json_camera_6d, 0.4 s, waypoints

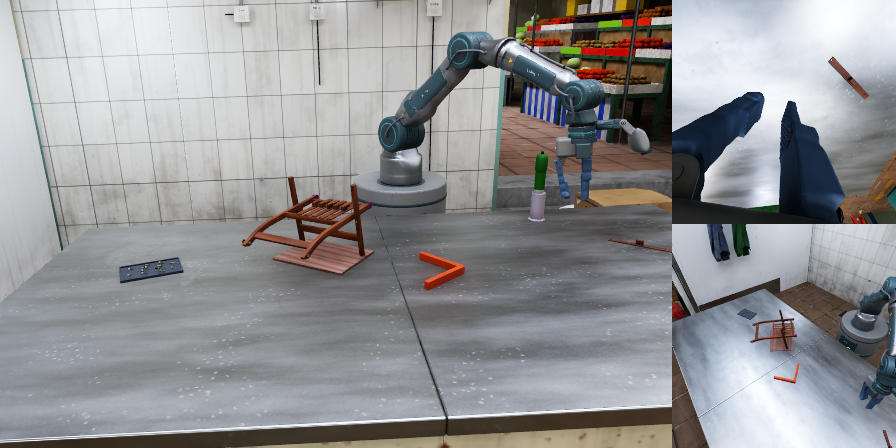R 625 -74 1379, 10 97 24, 94 -1 -33, 26. Base. Camera 534, -3 -95 -32
{"arm": {"position": [0.625, -0.074, 1.379], "rotation": [0.318, -0.258, 0.912, 0.943, -0.014, -0.333], "gripper": 0.026}, "base": [0.000, 0.000, 0.000]}

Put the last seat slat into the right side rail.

{"arm": {"position": [0.788, -0.041, 1.381], "rotation": [0.630, -0.267, 0.729, 0.753, -0.019, -0.658], "gripper": 0.026}, "base": [0.000, 0.000, 0.000]}
